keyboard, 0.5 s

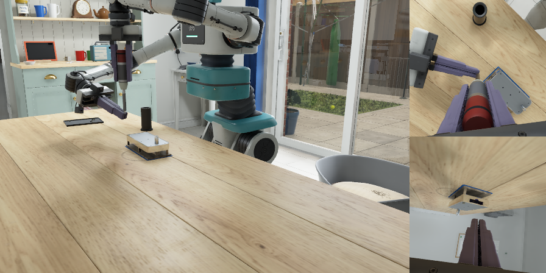R -280 259 1263, 78 37 -51, 55 0 83, 2. L -269 133 1255, 0 100 0, 100 0 -8, 31. Base. Camera 1112, 0 26 97, 100 0 0

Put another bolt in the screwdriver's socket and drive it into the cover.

R> x1 L> d1 q34 x31
